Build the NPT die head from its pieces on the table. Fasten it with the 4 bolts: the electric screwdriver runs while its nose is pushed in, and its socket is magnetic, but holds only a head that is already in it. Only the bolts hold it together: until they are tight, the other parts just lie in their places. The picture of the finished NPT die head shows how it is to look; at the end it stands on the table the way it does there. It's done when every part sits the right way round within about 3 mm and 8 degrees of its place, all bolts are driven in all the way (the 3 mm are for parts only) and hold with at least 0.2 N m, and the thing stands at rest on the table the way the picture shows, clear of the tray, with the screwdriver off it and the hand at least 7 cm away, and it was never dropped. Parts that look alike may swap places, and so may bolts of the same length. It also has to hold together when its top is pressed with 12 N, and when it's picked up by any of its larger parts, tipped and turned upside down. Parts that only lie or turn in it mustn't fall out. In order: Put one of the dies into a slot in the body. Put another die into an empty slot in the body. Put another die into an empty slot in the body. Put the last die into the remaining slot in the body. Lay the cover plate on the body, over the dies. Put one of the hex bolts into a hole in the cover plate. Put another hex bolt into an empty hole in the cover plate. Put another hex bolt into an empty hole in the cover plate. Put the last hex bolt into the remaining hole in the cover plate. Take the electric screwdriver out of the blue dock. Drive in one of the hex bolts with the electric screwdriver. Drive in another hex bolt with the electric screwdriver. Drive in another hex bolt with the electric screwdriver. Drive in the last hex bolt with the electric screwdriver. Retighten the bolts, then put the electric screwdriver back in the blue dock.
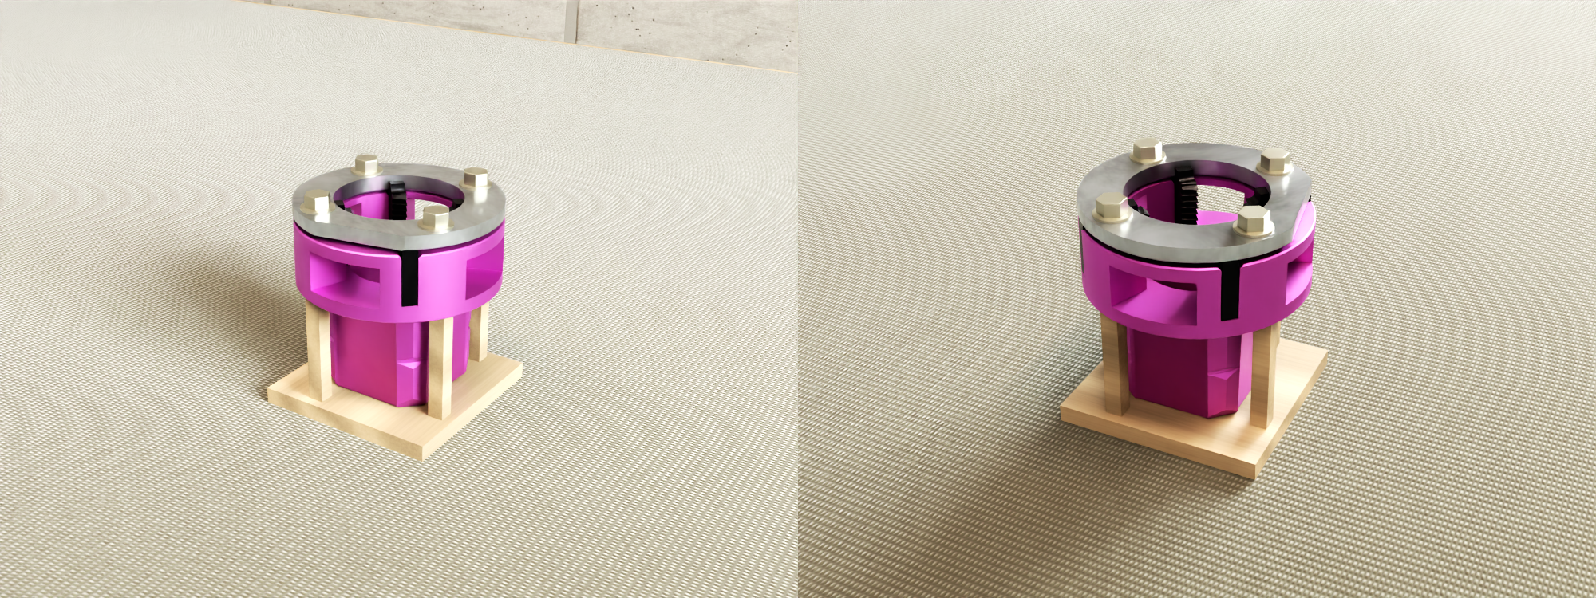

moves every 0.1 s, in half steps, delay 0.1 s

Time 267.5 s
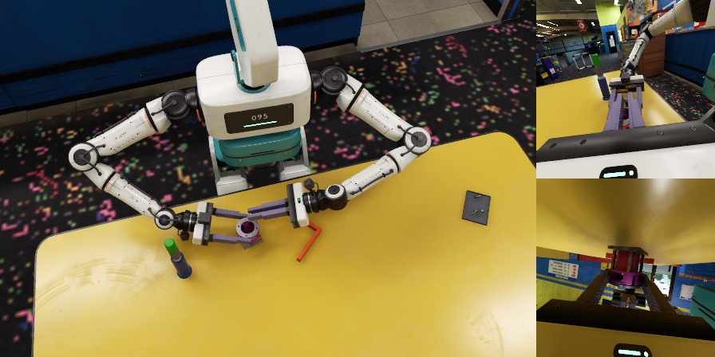C557 R470827419597522493506502600072e347775458 L465809423403521493493500600011e596787470

L459522492
L473522494500500500500e479506481
L483518498
L491514498
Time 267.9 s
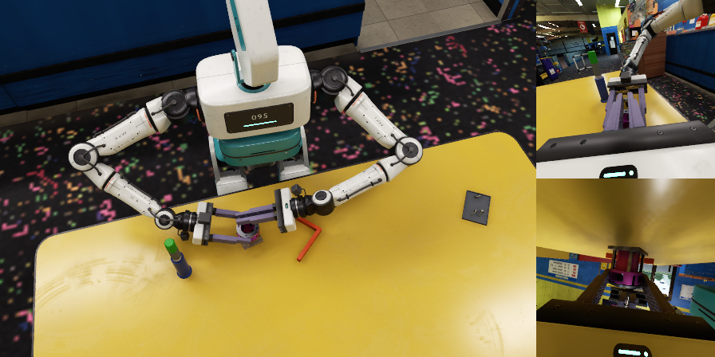C557 R470827419597522493506502600072e347775458 L456814421402520493493499600011e589791464

L496512499
L499508499
hold
L500502500
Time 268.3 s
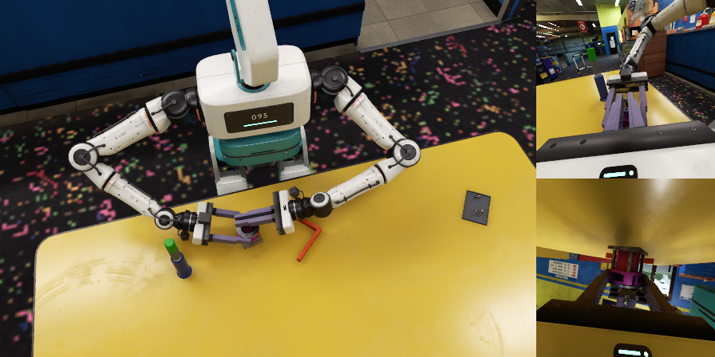C557 R470827419597522493506502600072e347775457 L455816421402521493493499600011e588792463

hold
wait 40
L500502500497500500500
L501504496496500502500
L501504496496500502500
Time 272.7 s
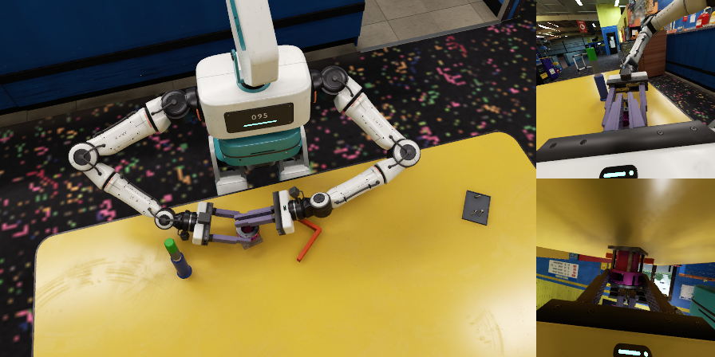C557 R470827419597522493506502600072e347775457 L455816421402521493493500600011e587792463

L501502499
L500502500
L500504500
L500504500
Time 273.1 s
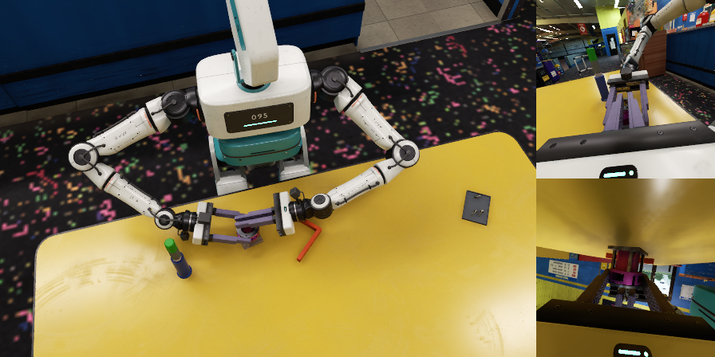C557 R470827419597522493506502600072e347775457 L456817420402520493493502600011e587794464

L500504500
hold
L500502500
L501502499
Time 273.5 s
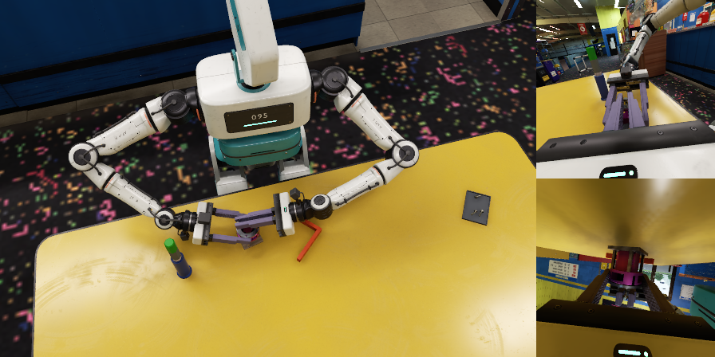C557 R470827419597522493506502600072e347775457 L456818420402520493493502600011e587794464

L500502500
L500502500
L499502501
L499504501
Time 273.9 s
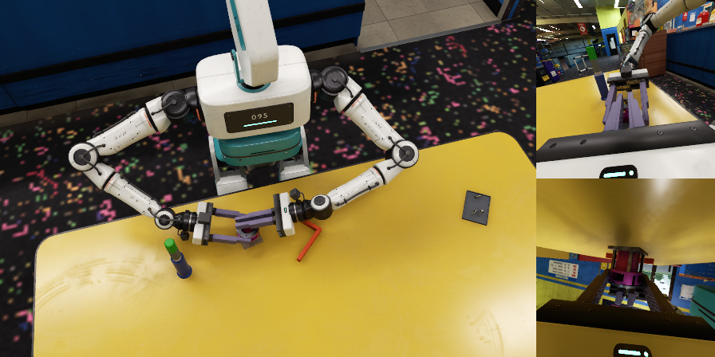C557 R470827419597522493506502600072e347775457 L456818420402520493493502600011e587795464

L500506500
L501506501
L501504501
hold
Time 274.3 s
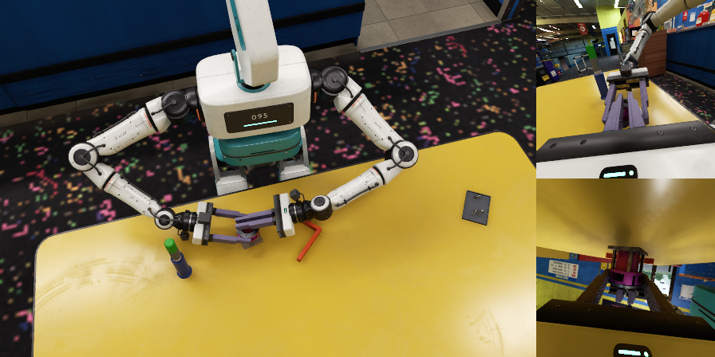C557 R470827419597522493506502600072e347775458 L456819420402520493493502600011e587796465

L500502500
hold
hold
hold
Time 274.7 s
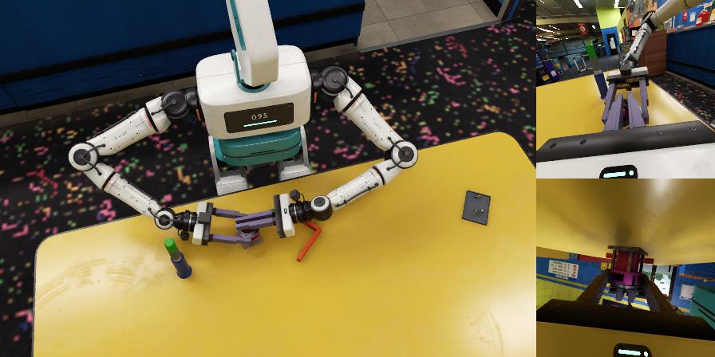C557 R470827419597522493506502600072e347775457 L456820420402520493493502600011e587796465

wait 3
L501500501500500500514
L501500501500500500507
hold
L500500500
hold
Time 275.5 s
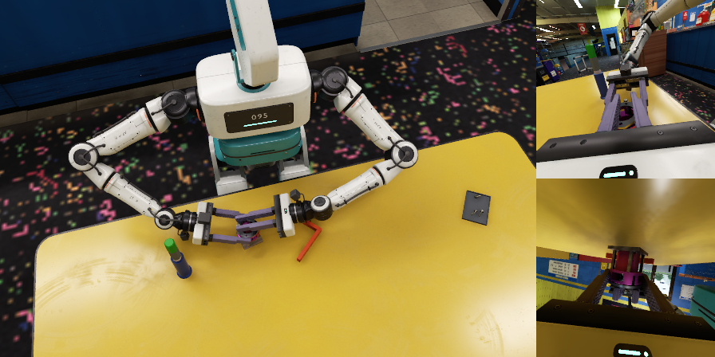C557 R470827419597522493506502600072e347775457 L456820420402520493493502600025e587796465

hold
hold
hold
hold
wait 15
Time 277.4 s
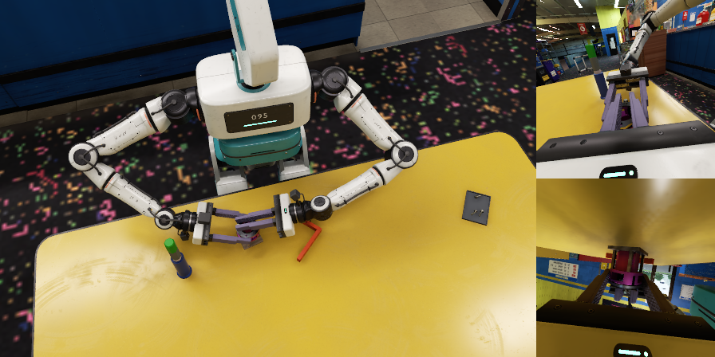C557 R470827419597522493506502600072e347775457 L456820420402520493493502600018e587796465

hold
hold
hold
hold
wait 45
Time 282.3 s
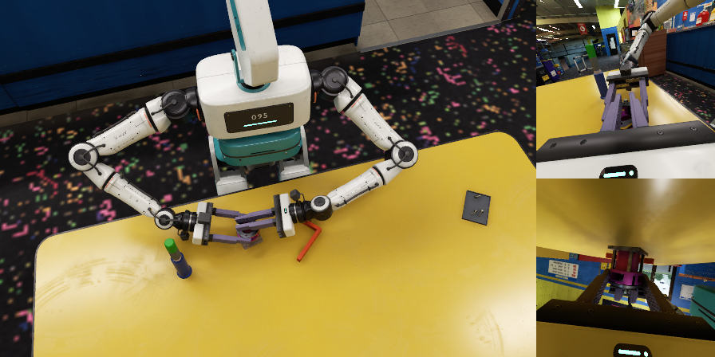C557 R470827419597522493506502600072e347775457 L456820420402520493493502600018e587796465

hold
hold
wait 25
L504498501
L513496501
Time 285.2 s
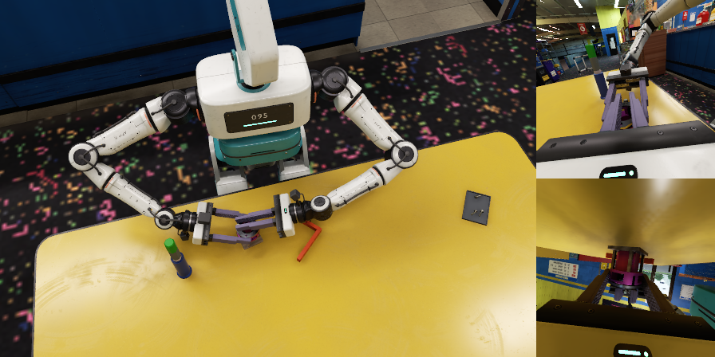C557 R470827419597522493506502600072e347775457 L456820420402520493493502600018e587796465

L527492500
L543488504500498497500
L557488509501500496504
L573490513502500491500
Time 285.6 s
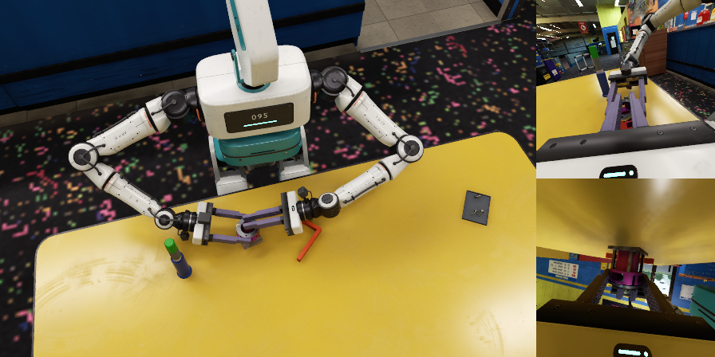C557 R470827420597522493506502600072e347775458 L463818421403521492492502600018e591794468

L585494514504500487500
L591496511505500483500
L595502512506500479500
L600508519506500479500
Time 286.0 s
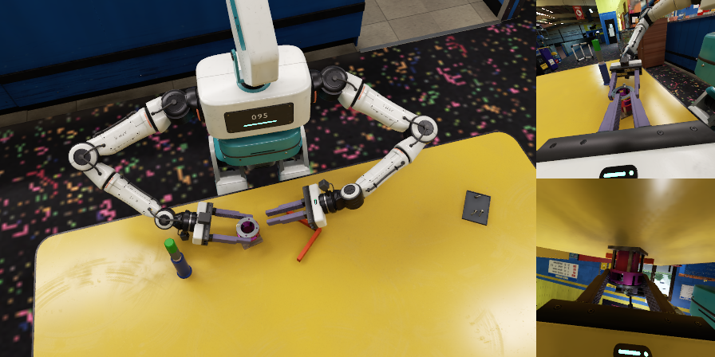C557 R470827420597522493506502600072e347775458 L483817424406532492492500600022e601784479

L601510520506500479500e532450560
L601510520506500479500
L601512520506498479500
L601512520506498479500
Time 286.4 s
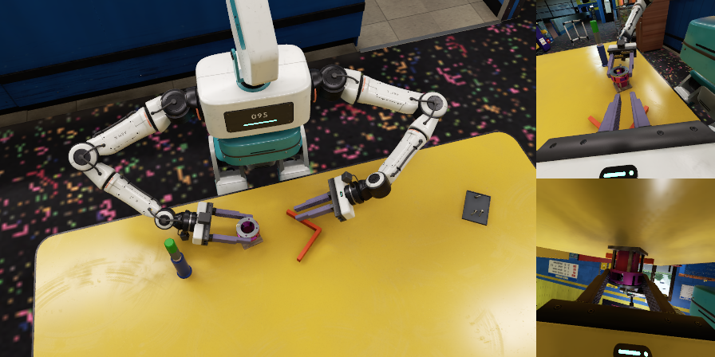C557 R470827420597522493506502600072e347774457 L505819428412548493490497599022e609773492

L601510520506500479500
L603510516506500476500
L604508514506498476500
L601506514506498479500
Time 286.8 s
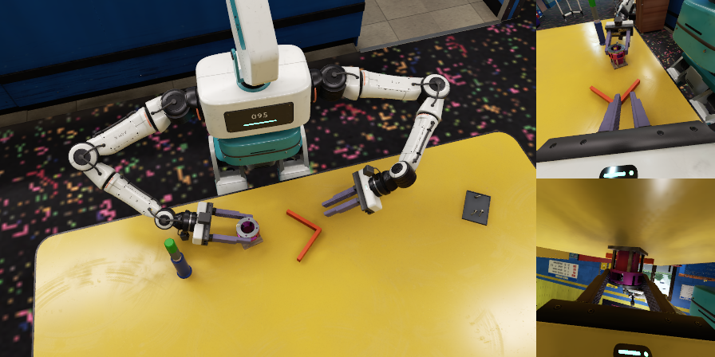C557 R470827420597522493506502600072e347774457 L528821432422562494488495599022e612767504

L598504514506498479500
L600506513505498477500
L602506513505498477500
L605508516506498479500
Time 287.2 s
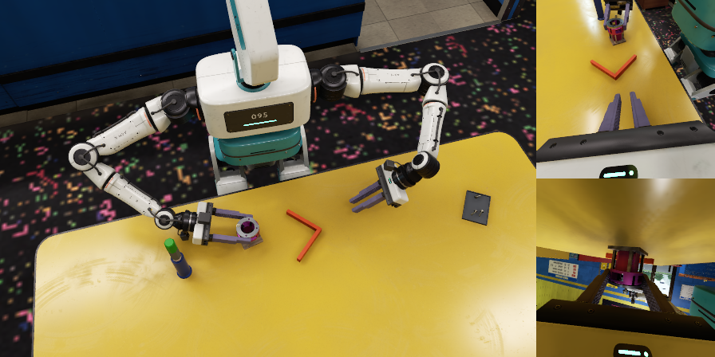C557 R470827420597522493506502600072e347774457 L551823435433574495485493599022e612764513

L607512514506498479500
L605514513505498477500
L602512513505498477500
L601508517505496477500
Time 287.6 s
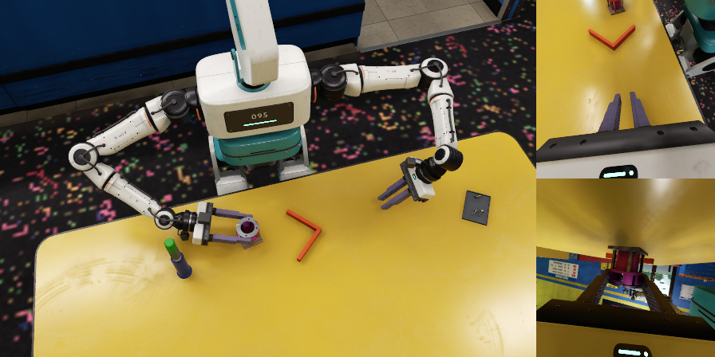C557 R470827420597522493506502600072e347774457 L575825438446584497481492598022e612763517

L601506517505496477500
L604506514505496477500
L604506514503498476500
L603506519503498476500
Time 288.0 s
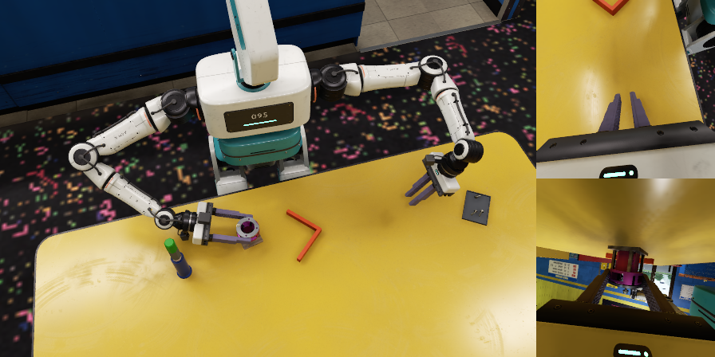C557 R470827420597522493506502600072e347774457 L598826442461592498477493597022e612762519

L604506520505496477500
L607508517505496477500
L608510515503496476500
L608506518503496476500
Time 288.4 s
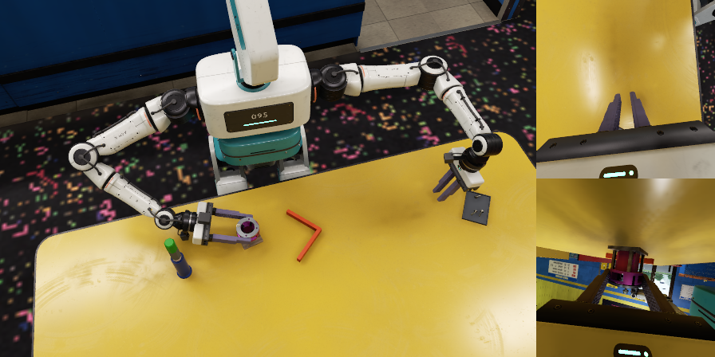C557 R470827420597522493506502600072e347774457 L622828446478597500473494596022e612762518

L605504518502496477500
L600506516502496477500
L587512512502498480500
L567520507501498484500
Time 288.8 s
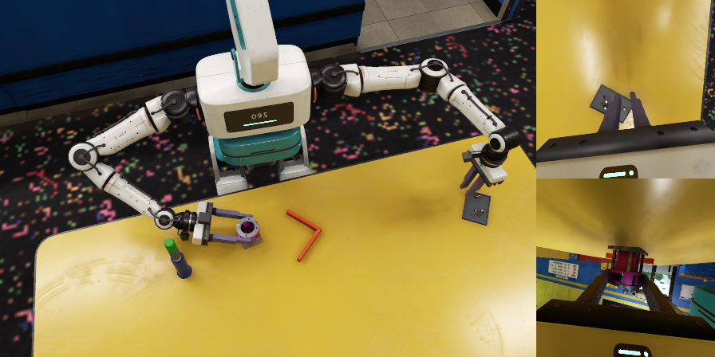C557 R470827420597522493506502600072e347774457 L645829450493600501469497595022e612762516

L544528502501498487500
L521532498
L507530495
L500522500
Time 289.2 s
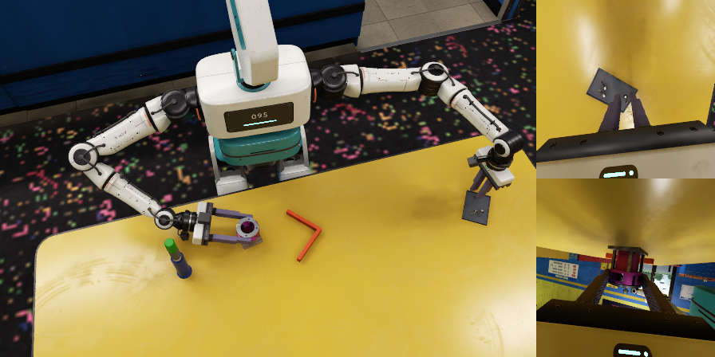C557 R470827420597522493506502600072e347774457 L653835450500600502468498595022e612764514

L497512500
hold
hold
hold
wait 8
